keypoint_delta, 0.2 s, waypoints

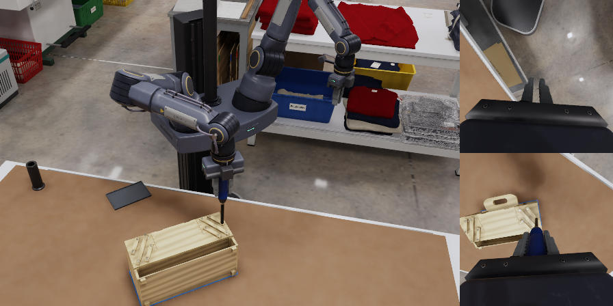R -5 894 965, 0 100 0, 95 0 32, 30. L 418 874 1445, -1 100 0, 67 1 74, 11. Base. Camera 1186, 1 62 79, 100 -2 0

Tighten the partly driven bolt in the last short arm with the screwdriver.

R500503500527500509471500490 L498500501503499497502499498 B500500500
